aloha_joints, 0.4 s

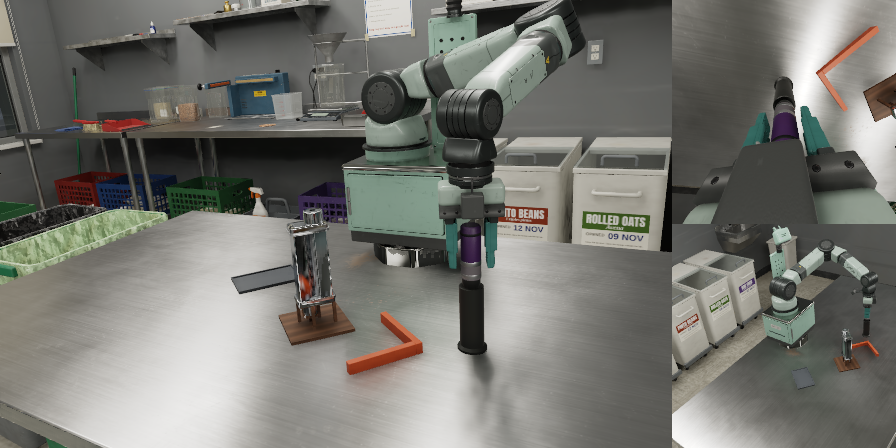R joints -83 72 -74 105 -105 -71 142, 380 261 159, -1 -1 -100, 36 -93 0, 46. Camera 1164 505 480, -81 -50 -29, -50 86 -9
[-1.456, 1.259, -1.285, 1.832, -1.824, -1.232, 2.486, 0.49]

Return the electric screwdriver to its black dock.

[-1.459, 1.251, -1.289, 1.840, -1.823, -1.230, 2.480, 0.49]
